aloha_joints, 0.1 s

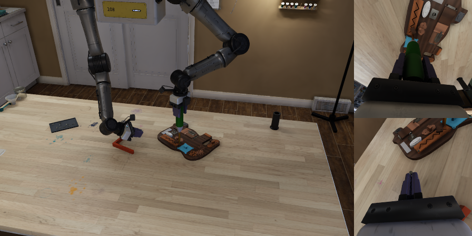R joints 4 -11 -16 41 50 -79 59, 211 69 813, -51 71 -48, 85 51 -15, 2. L joints -14 51 -38 122 28 -76 -69, 214 283 969, 0 -2 -100, -88 47 0, 37. Torso joints 717. Base. Camera 1520 552 1780, -83 -18 -53, -21 98 0
[-0.251, 0.883, -0.656, 2.127, 0.487, -1.331, -1.201, 0.39, 0.075, -0.185, -0.282, 0.724, 0.866, -1.375, 1.031, 0.02, 0.717, 0.000, 0.000, 0.000]

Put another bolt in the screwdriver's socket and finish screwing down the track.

[-0.250, 0.881, -0.660, 2.121, 0.485, -1.330, -1.204, 0.00, 0.074, -0.184, -0.282, 0.727, 0.865, -1.377, 1.032, 0.00, 0.717, 0.000, 0.000, 0.000]
